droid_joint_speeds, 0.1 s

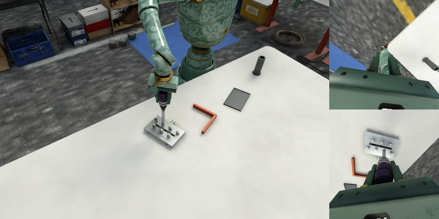R joints 22 107 -49 76 138 -76 51, 283 -698 190, -1 0 -100, -87 -50 0, 37. L joints 61 70 -40 119 141 -140 115, 400 361 266, 0 0 -100, 30 -95 0, 24. Torso joints 322. Base. Camera 758 -1227 911, -45 51 -74, 75 66 0

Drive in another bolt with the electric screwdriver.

[0.00, 0.00, 0.00, 0.00, 0.00, 0.00, 0.00, 0.75, 0.00, 0.00, 0.00, 0.00, 0.00, 0.00, 0.00, 0.78, 0.000, 0.000, 0.000, 0.00]
